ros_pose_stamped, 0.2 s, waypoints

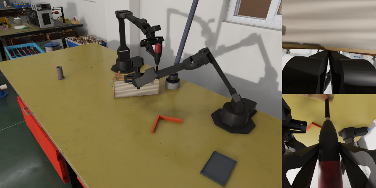R 170 5 267, 16 73 -66, -97 23 2, 35. L 272 -65 135, -57 -76 -31, 80 -60 -1, 0. Camera 1002 781 664, -58 -64 -50, -74 67 1
right_pose: {position: {x: 0.1700, y: 0.0047, z: 0.2671}, orientation: {x: -0.562, y: 0.718, z: 0.261, w: 0.317}}
right_gripper: {position: 0.0355}
left_pose: {position: {x: 0.2724, y: -0.0653, z: 0.1346}, orientation: {x: 0.723, y: 0.366, z: -0.527, w: 0.257}}
left_gripper: {position: 0.0000}

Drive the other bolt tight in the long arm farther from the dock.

right_pose: {position: {x: 0.1703, y: 0.0052, z: 0.2652}, orientation: {x: -0.563, y: 0.718, z: 0.260, w: 0.315}}
right_gripper: {position: 0.0255}
left_pose: {position: {x: 0.2727, y: -0.0652, z: 0.1346}, orientation: {x: 0.723, y: 0.366, z: -0.526, w: 0.258}}
